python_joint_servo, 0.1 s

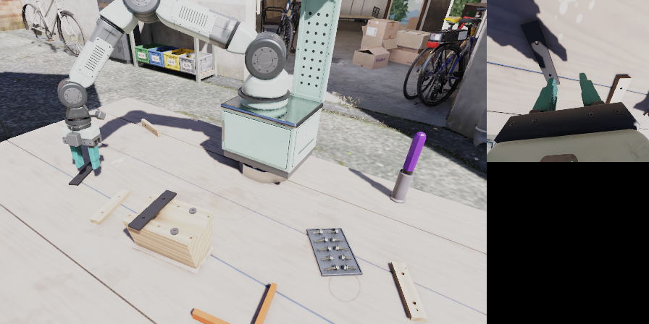R joints 64 63 25 85 -29 37 -53, 392 -428 63, 9 5 -100, -42 91 1, 44. Camera 817 419 596, -72 -45 -53, -55 84 2
arm.servo_j([1.110, 1.107, 0.441, 1.479, -0.510, 0.645, -0.926])
arm.gripper.move(0.044)

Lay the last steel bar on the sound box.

arm.servo_j([1.087, 1.188, 0.402, 1.322, -0.538, 0.732, -0.977])
